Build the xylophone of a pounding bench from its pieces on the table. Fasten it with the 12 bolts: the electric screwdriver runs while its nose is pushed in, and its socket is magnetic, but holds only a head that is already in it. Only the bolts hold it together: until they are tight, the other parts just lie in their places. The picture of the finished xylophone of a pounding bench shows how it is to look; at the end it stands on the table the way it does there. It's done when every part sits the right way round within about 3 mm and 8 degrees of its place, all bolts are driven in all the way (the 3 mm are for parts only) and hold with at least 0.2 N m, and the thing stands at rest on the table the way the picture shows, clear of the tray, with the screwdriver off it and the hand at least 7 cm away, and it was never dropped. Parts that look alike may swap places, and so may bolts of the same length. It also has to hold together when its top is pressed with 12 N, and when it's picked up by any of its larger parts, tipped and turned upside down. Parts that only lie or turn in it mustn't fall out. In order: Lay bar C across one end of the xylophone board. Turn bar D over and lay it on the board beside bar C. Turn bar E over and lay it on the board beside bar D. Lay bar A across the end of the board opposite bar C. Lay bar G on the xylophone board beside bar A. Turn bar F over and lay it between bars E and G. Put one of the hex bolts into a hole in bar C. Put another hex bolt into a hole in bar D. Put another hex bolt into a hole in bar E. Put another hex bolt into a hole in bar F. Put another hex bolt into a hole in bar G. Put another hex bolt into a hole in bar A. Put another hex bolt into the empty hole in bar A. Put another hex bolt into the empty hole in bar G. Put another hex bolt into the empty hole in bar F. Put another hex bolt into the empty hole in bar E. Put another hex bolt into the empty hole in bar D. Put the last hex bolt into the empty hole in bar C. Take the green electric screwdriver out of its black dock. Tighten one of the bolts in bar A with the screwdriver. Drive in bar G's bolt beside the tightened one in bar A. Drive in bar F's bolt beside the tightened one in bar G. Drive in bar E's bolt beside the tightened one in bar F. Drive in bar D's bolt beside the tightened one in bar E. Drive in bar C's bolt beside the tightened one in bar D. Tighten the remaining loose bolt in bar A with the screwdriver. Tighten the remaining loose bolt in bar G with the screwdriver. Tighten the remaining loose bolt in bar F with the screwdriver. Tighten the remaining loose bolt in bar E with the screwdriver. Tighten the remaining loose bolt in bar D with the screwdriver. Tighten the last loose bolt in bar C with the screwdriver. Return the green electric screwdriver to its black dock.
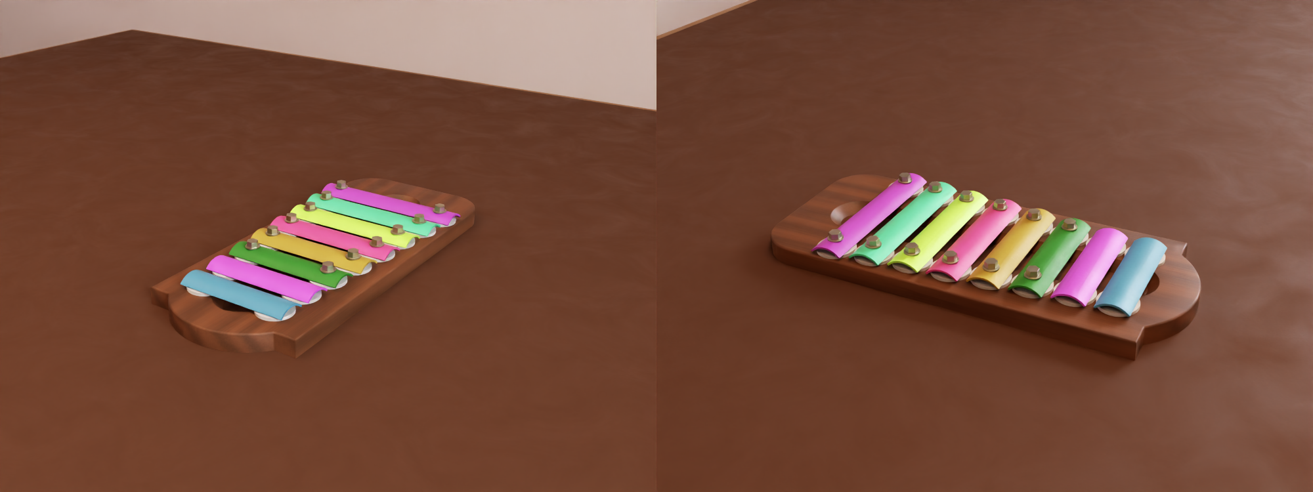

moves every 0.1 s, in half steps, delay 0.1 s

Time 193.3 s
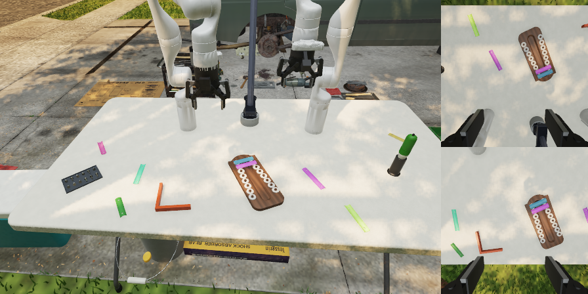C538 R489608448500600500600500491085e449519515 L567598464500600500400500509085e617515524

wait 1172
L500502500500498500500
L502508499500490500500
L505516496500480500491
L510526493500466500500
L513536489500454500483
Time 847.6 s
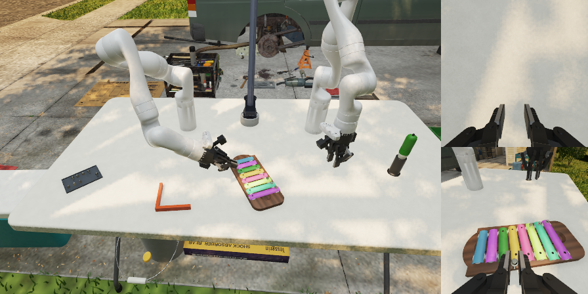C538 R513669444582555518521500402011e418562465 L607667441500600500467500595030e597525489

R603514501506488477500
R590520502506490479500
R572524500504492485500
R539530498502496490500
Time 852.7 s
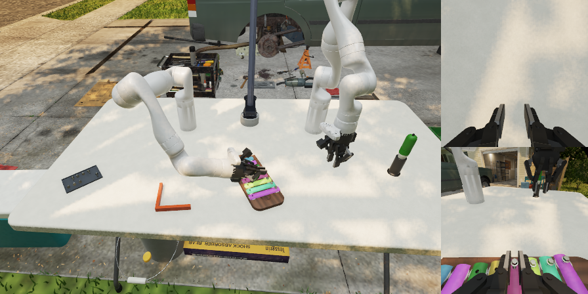C538 R540680444588538529532500405011e427589448 L607667441500600500467500595030e597525489

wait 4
R500502500
hold
R500504500
R500504500
R500506500
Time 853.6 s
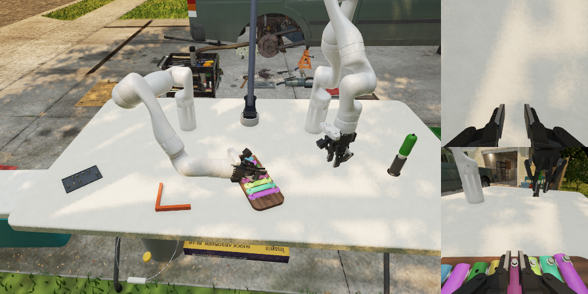C538 R540680444588538529532500405011e427590448 L607667441500600500467500595030e597525489

hold
R500502500
R500502500
hold
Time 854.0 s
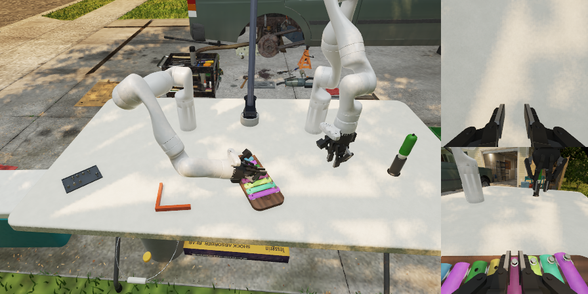C538 R540681444588538529532500405011e427590448 L607667441500600500467500595030e597525489

R500504500
hold
hold
hold
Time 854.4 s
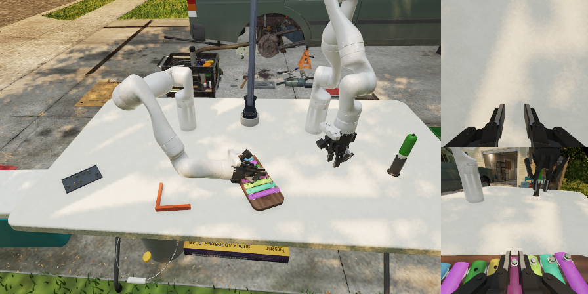C538 R540681444588537529532500405011e427591448 L607667441500600500467500595030e597525489

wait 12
R498500501500500500514
R498500501500500500505
hold
hold
R502498499
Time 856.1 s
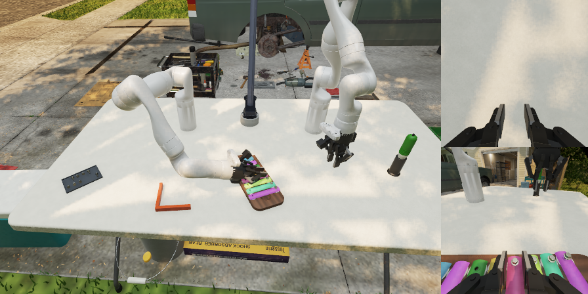C538 R540681445588537529531499405023e426591448 L607667441500600500467500595030e597525489

hold
hold
hold
hold
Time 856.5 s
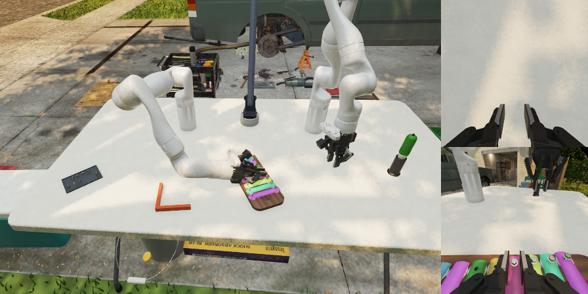C538 R540681444588537529532500405016e427591448 L607667441500600500467500595030e597525489

hold
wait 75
R500490500e508484503
R498478501501500502500
R480466501497506513500
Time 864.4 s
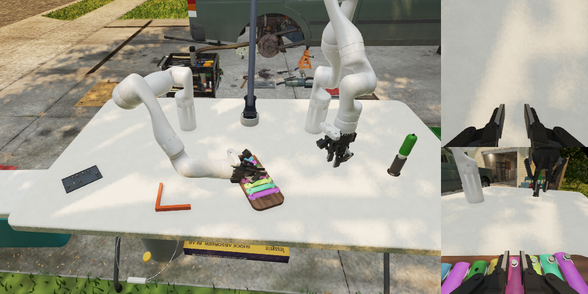C538 R540681444588537529531500405016e427590448 L607667441500600500467500595030e597525489

R454466502493516526500
R430468503488524539500
R415478508489530550500
R410482507493532555500
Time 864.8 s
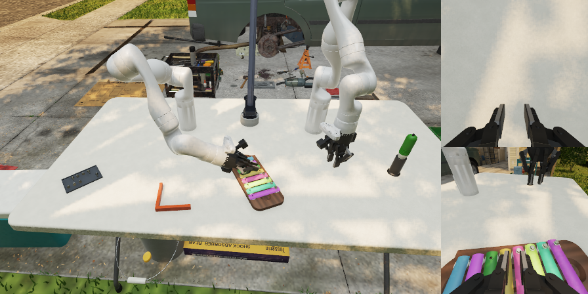C538 R530674445581556516520500402016e426570457 L607667441500600500467500595030e597525489

R410486507495532554500
R421488508497528548503
R432492507499522543500
R440494505503520538500
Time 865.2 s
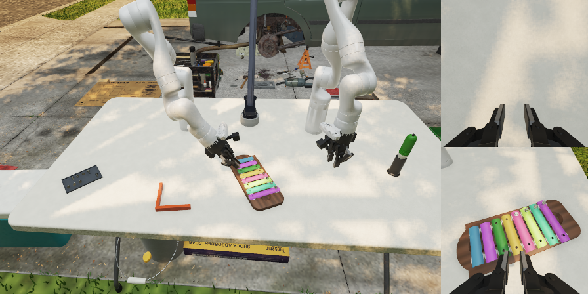C538 R511671447557582498497500400019e438541478 L607667441500600500467500595030e597525489

R445496505504520536496
R446498504504520536500e603464556
R447500506506518535500e610476551
R446500504506518535500e607486545
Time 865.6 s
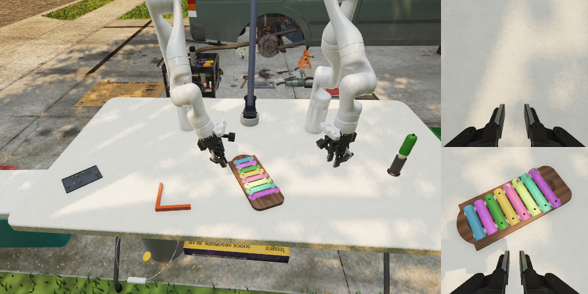C538 R499670448535593494482500402014e456530491 L607667441500600500467500595030e597525490

R440500505508524534500e594494536
R436502507509528531500
R431502505510532529500
R423504507512542525500e554512505
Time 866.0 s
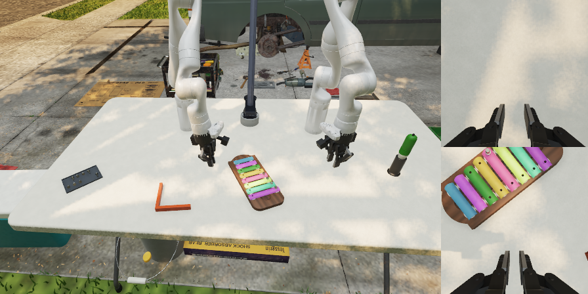C538 R486670449514599495464500407015e473527499 L607667441500600500467500595030e597525489

R412504507513554522500
R409504509510560515500
R413502509506562508500
R414502511504564505500
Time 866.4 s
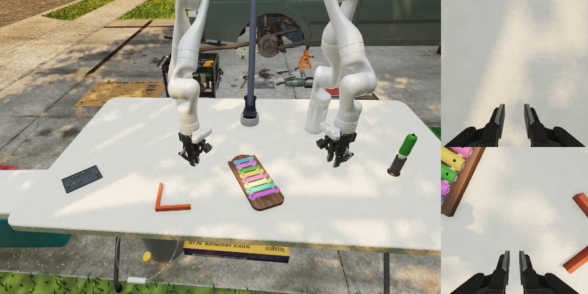C538 R469670450501600500431500427015e479529499 L607667441500600500467500595030e597525489

R416500510504566503500
R417502512504566503500
R418500509504564503500e490510476
R418500509503564501500
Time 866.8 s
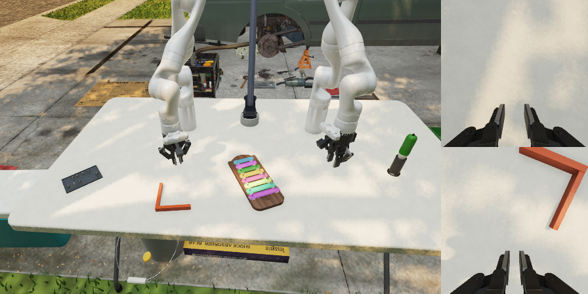C538 R451671453500600502405500468015e476530496 L607667441500600500467500595030e597525489

R417500507503564501500
R416502510503566501500
R417500507503564501500e480520463
R416500510503564501500
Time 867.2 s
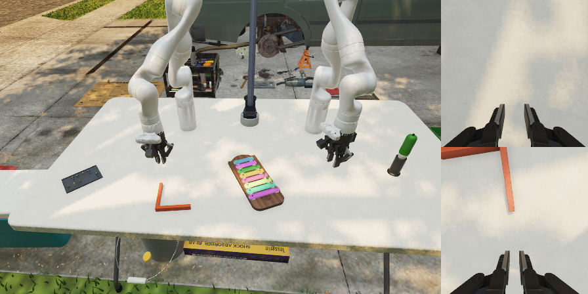C538 R434671455501600504401500515015e472533490 L607667441500600500467500595030e597525490

R418500509502564499500
R417500507502564499500
R417500507502564499500
R417500507502564499500e460532455
